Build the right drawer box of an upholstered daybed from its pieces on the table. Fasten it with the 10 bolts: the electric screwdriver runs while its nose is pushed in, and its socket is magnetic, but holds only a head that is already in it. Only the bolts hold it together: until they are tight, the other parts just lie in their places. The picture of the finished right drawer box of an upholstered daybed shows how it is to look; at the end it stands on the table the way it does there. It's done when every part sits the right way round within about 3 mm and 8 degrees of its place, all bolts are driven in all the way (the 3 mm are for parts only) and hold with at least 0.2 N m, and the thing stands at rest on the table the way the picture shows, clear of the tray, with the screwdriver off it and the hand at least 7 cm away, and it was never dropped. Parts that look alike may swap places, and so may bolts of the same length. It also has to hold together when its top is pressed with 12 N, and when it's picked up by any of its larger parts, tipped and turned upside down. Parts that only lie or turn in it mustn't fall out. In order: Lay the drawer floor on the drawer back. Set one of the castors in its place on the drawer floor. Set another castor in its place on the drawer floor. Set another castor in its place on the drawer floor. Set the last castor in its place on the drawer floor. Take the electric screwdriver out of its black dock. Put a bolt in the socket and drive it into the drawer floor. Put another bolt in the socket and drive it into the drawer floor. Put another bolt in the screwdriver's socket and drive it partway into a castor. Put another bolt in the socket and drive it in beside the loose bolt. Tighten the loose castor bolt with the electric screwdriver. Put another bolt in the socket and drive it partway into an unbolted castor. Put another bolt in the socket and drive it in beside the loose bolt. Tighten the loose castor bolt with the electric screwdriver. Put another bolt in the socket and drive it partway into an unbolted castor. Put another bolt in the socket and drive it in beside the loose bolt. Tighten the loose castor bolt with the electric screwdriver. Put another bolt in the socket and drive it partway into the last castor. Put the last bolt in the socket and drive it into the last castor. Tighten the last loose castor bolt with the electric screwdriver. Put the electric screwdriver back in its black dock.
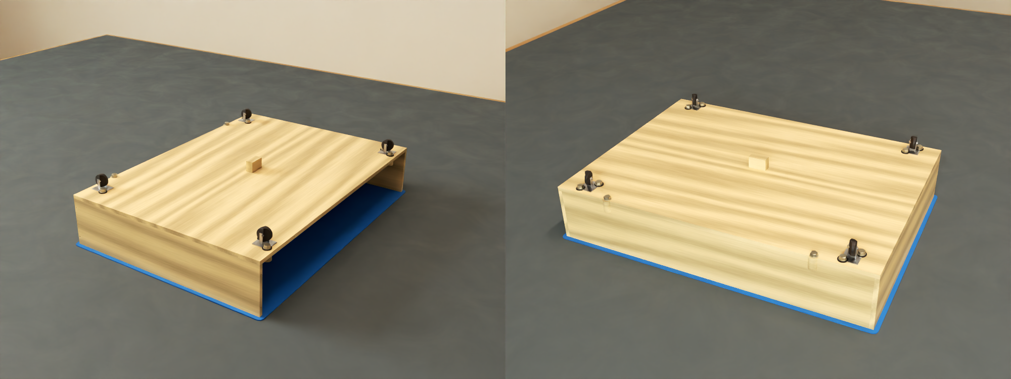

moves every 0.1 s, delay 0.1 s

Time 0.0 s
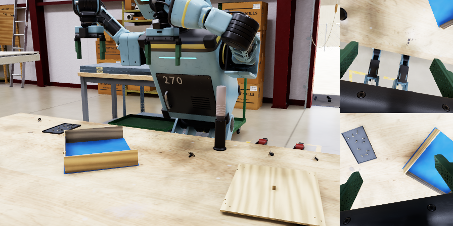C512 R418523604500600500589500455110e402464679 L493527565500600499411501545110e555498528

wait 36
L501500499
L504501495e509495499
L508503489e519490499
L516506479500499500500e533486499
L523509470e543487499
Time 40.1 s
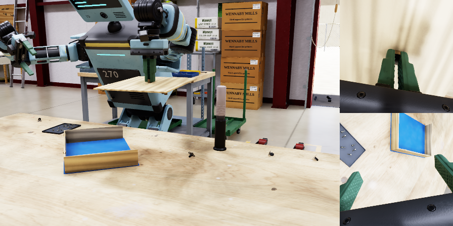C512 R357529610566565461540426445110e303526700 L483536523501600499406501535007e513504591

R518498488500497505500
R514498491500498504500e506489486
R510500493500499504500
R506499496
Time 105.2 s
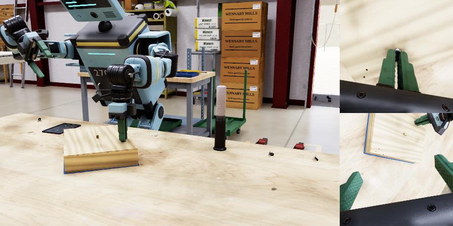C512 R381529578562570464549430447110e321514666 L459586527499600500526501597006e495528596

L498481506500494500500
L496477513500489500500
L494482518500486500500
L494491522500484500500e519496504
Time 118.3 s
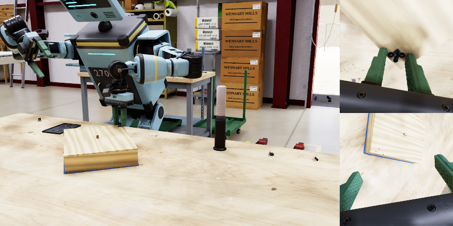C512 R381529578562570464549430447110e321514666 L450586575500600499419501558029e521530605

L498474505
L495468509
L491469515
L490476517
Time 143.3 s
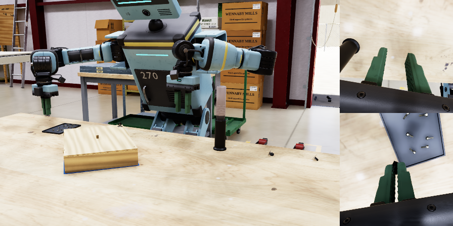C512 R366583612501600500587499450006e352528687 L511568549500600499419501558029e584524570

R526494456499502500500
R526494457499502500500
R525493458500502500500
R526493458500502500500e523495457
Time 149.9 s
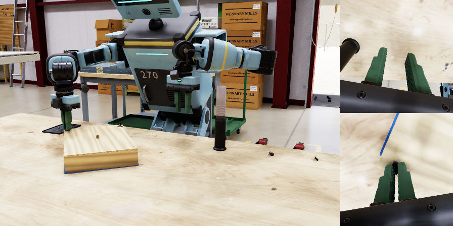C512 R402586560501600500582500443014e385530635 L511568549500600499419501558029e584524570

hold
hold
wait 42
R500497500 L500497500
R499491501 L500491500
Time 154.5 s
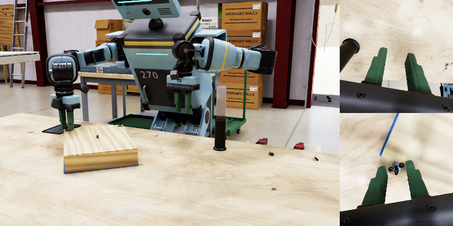C512 R402586560500600500582500443029e385530635 L511568549500600499419501558029e584524570

R497483506500498500500 L499481500
R494475515500495500500 L499470499
R489474526500490500500 L500463499
R484482536500486500500e466491530 L500461499
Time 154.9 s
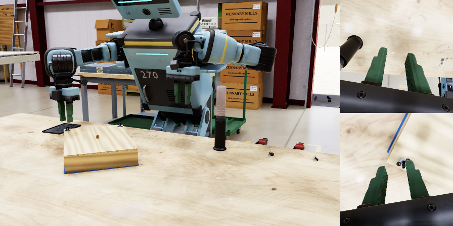C512 R400577565500600500585500448029e381527638 L511557549500600499419501558029e583521569

R482489542500483500500 L501460499e495479498
R481492546501482500500e467497540 L502459499e498469501
R480493547501482499500 L508461498500498500500e504467505
R479497549501482499500e472502544 L520468496500495499500e512473510
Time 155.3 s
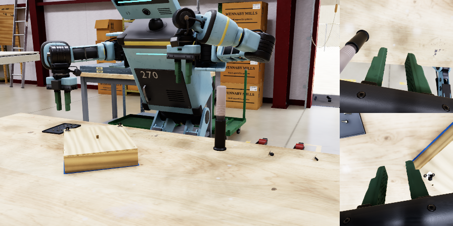C512 R392573584500600500596500471029e366523653 L511540548500600499418501558029e582511569

R479492547500482500500 L532476491500492500492e521480515
R480495548502482500500 L542492488501490500500
R481490543500482500500 L546499485500489500500
R483496542501483500500 L549507486500488500500
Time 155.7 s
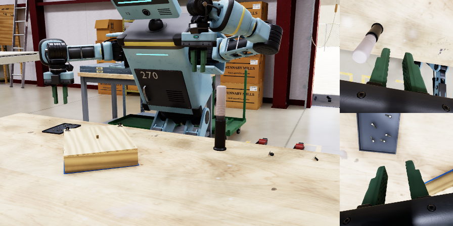C512 R383569605500600500600500498029e355522673 L527531544500600499412500547021e590504574

R486497536501486500500 L549506487500488500500
R489498525501491500500 L549506487500488499500
R493499513501495500500 L549507486500488499500
R497499505 L549507485500488500500
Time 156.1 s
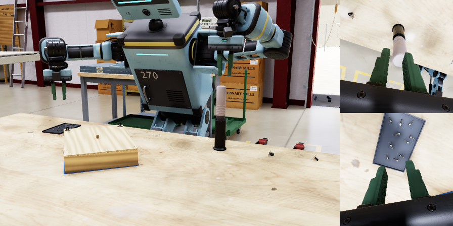C512 R377568618500600500599500516029e351522689 L548534538500600499404501530021e602509582

L548507486500488500500
R500500500 L548506487499488499500
L549506486499489499500
L549507484500489499500
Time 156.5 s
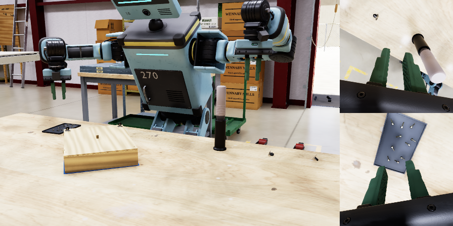C512 R377568619500600501598500517029e351522690 L570537531501600499401501512021e609513590

L548508484500488499500
L547507485500488500500
L547506487500488500500
L548506488499488499500
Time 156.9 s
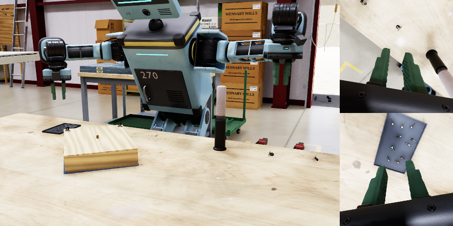C512 R377568619500600501598500517029e351522690 L592540525500600500400500493021e612514593

L547509487499489499500
L543513486500489499500
L537519487500491499500
L529527490499493499500
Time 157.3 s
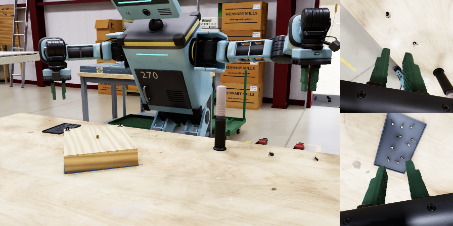C512 R377568619500600501599500517029e351522690 L612545519501600500403501476021e612515593

L520532494499495500500
L510533497
L503533498
L500533499
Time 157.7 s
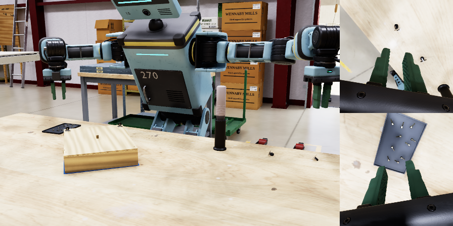C512 R377568619500600501599500517029e351522690 L619559517501600500404501471021e612517593

L500533499
L499533500
L499529501500499500500
L500522500
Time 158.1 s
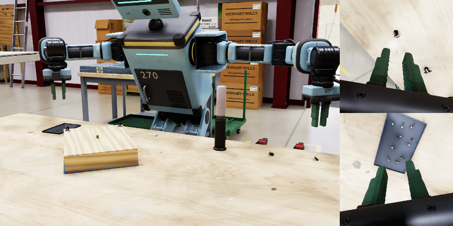C512 R377568619500600501599500517029e351522690 L619574517501600500404501471021e613519594

L500515500
L500507500
hold
hold
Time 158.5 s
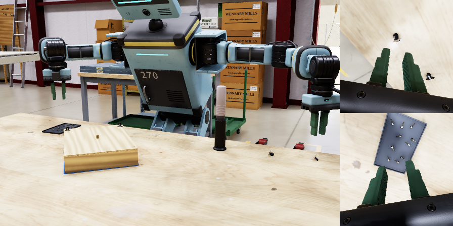C512 R377568619500600501599500517029e351522690 L619579517501600500405501470021e613520594

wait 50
L500500500500500500503
L500502500500497500500
L501505500500494500500
L502510499500490500495
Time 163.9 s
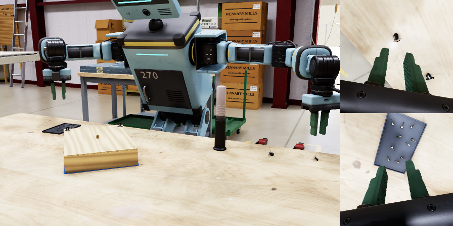C512 R377568619500600501599500517029e351522690 L619580517501600500405501468024e613520594

L502513498500486500500
L502513498500484500500
L502513498500484500500
L502513499500484500500
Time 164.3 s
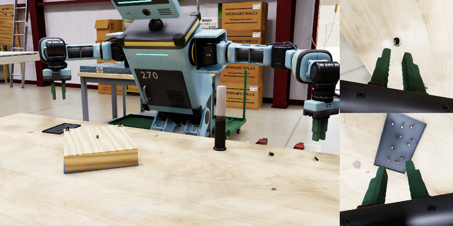C512 R377568619500600501599500517029e351522690 L620585516501600500413501450019e612521593

L501513498500485500500
L502513499500485500500
L501512499500485500500
L501510499500487500500
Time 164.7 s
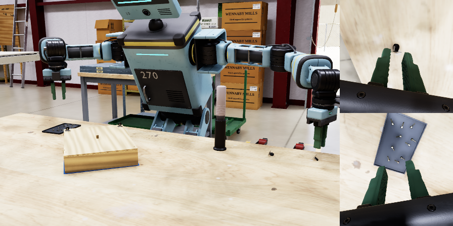C512 R377568619500600501599500517029e351522690 L621591515501600501427501431019e610523591

L501508499500491500500
L501504500499495500500
hold
hold
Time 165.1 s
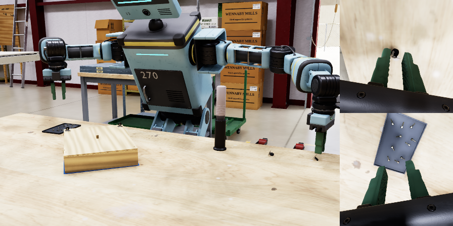C512 R377568619500600501599500517029e351522690 L621594515501600500438501421019e610524590

hold
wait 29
L500501500
L499504500
L499508500
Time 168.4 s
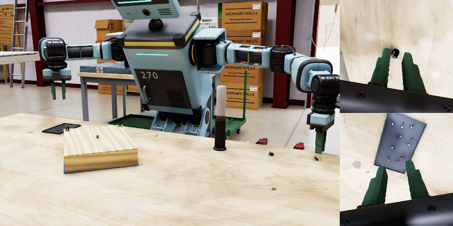C512 R377568619500600501599500517029e351522690 L621594515501600500438500421019e610524591

L499512500500499500500
L500514500
L500513501
L500509500
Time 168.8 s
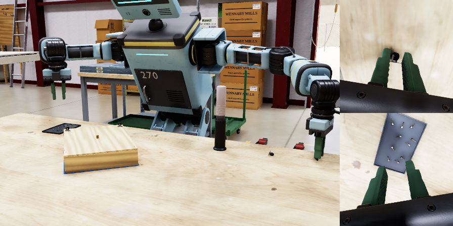C512 R377568619500600501599500517029e351522690 L621599515501600500439501421019e609525590

L500505500
hold
hold
L500500500500500500497
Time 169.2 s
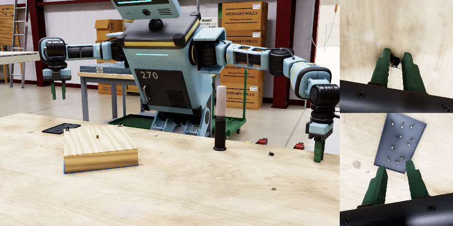C512 R377568619500600501599500517029e351522690 L621602515501600500439501421019e609526589

L500500500500500500508
L500500500500500500497
hold
L500500500500500500497
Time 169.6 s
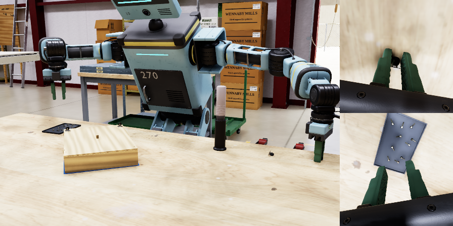C512 R377568619500600501599500517029e351522690 L621602515501600500439501421013e609526589

hold
hold
hold
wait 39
L500496500
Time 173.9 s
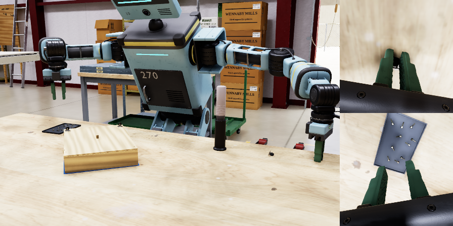C512 R377568619500600501599500517029e351522690 L621602515501600500439501421011e609526589

L500491499
L500480499
L500469500
L500462500
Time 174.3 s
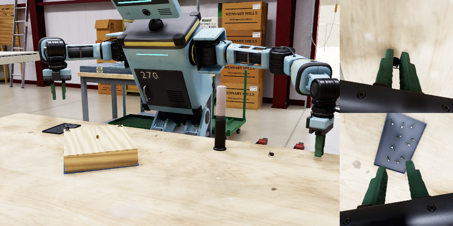C512 R377568619500600501599500517029e351522690 L621595515501600500439500421011e609525590

L500461501
L500468501
L501478501
L500489500
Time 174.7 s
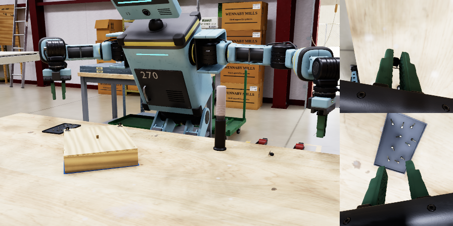C512 R377568619500600501599500517029e351522690 L621580515501600500439500421011e612521593

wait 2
L500500500
hold
B500499501
B502496506
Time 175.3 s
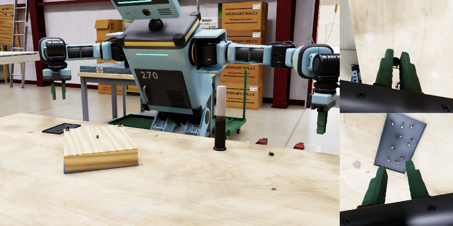C512 R377568619500600501599500517029e351522690 L621578515501600500439501421011e612521593

B506490515
B511483524
B514477533
B517473540
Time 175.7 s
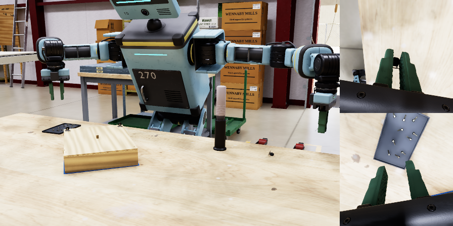C512 R376567613500600501598500521029e346522684 L624578521501600500443500418011e611521597

B519470545
B521468547
B521468547
B520469545
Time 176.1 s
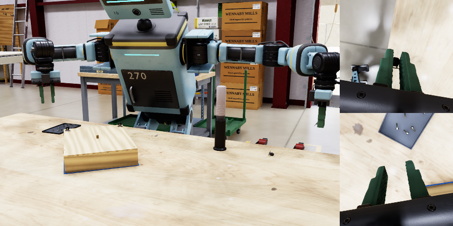C512 R371568596500600501594500534029e333522661 L630578537501600500454500411011e607521611

B518472542
B515476536
L501500500501500500500 B512481529
B508487520
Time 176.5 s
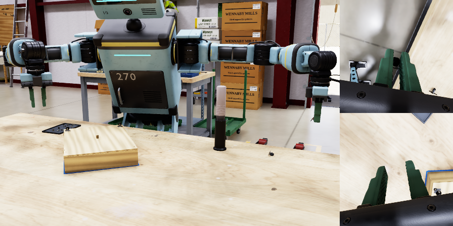C512 R369568578500600501589500546029e323522638 L633578554501600500466501406011e601521624

B504494510
hold
hold
hold
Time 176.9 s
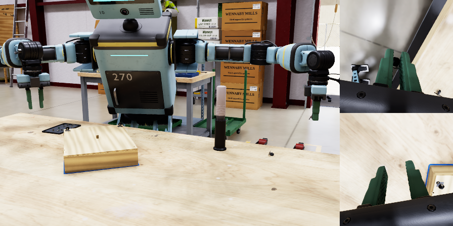C512 R369568573500600501587500550029e321522631 L634578558501600501470501405011e599521628

hold
hold
hold
hold
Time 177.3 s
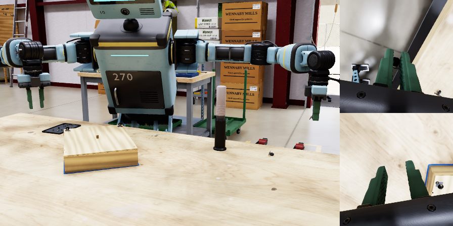C512 R369568573500600501587500550029e321522632 L634578558501600501470501405011e599521627

hold
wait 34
L500495500
L501488499
L501478500
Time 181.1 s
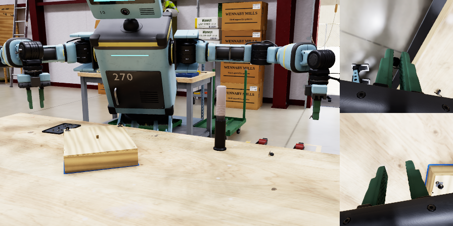C512 R369568573500600501587500550029e321522632 L634576558501600501470501405011e599521628

L500467500
L500461500
L500460500
L500461500
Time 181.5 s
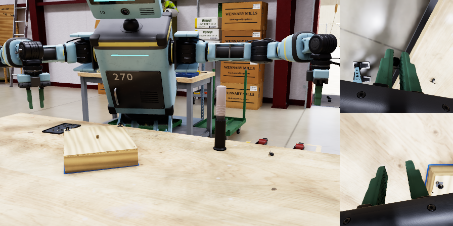C512 R369568573500600501587500550029e321522632 L634561558501600501470501405011e599518626

L500461500
L498461500500501500500
L493461499499502500500
L484465497496505500500
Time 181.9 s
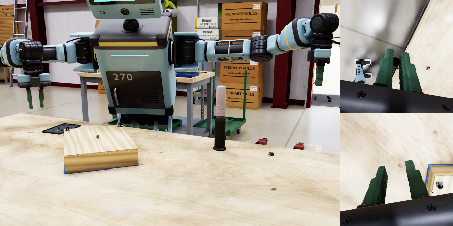C512 R369568573500600501587500550029e321522632 L634543558500600500469500405011e597515622

L473471495493509500500
L465481494491512499500
L460491493490514500500
L458497493490515501500
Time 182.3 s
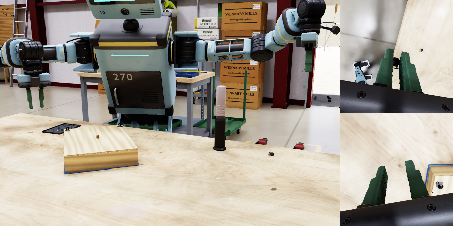C512 R369568573500600501587500550029e321522632 L621532556501599489455490411011e598514626

L458499494490515501500
L457499494489515501500
L456499494489515501500
L456499495489515501500
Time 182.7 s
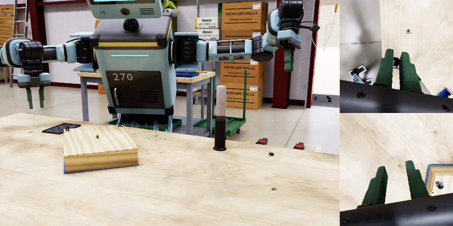C512 R369568573500600501587500550029e321522632 L602531553496596473436477427011e601515636

L457499494489515501500
L456499494489515501500
L455499493489515501500
L455498492489515501500e500503502
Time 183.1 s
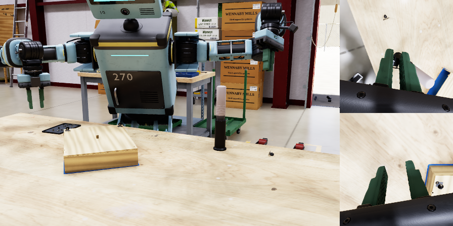C512 R369568573500600501587500550029e321522632 L583531551489591459422467447011e602515641

L455498493489515500500
L454499494489515500500
L454499495489515501500
L455500495490515501500
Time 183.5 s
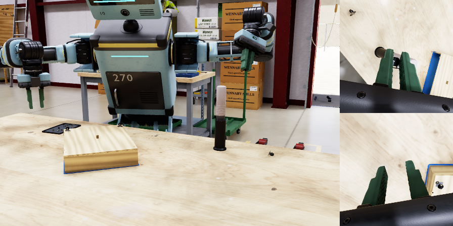C512 R369568573500600501587500550029e321522631 L563530548478583449412460473011e602516642

L456500494489515500500
L456499495489515500500
L456498497489515501500
L457498497489515501500
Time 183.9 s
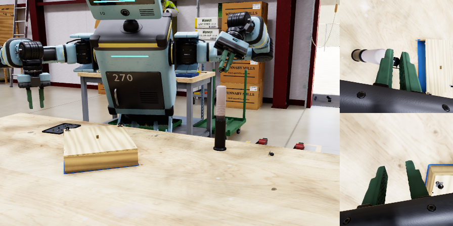C512 R369568573500600501587500550029e321522631 L543529546466574442409458500011e602516639

L456498497489515500500e497499487
L456498497489515500500
L456498496490515500500e495498481
Re500501500 L456498496490515500500
